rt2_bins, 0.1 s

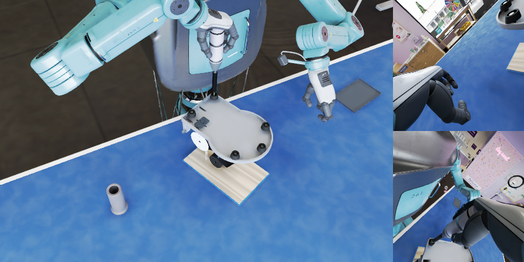R 302 -103 361, -4 4 -100, 1 100 4, 27, tips 7 28 123, 25 68 125, 6 71 125. L 448 155 143, 0 0 -100, -100 0 0, 21, tips 17 -22 106, 17 -72 108, 7 -43 74. Base. Camera 963 -477 980, -56 28 -78, 44 90 0

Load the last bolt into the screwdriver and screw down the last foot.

0 128 128 127 128 128 128 224 128 128 128 128 128 128 128 128 128 128 128 128 128 128 128 199 128 128 128 128 128 128 128 128 128 128 128 128
